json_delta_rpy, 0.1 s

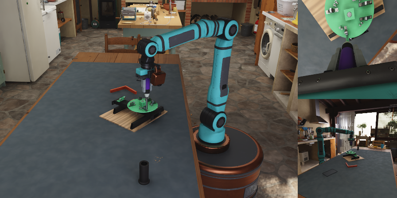R 483 327 215, 0 0 -100, -77 -64 0, 29. Base. Camera 379 1782 846, 6 -90 -43, -100 -7 1

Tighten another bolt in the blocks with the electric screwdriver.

{"arm": {"position": {"x": 0.6, "y": 0.3, "z": -1.9}, "grip": 0.00}}
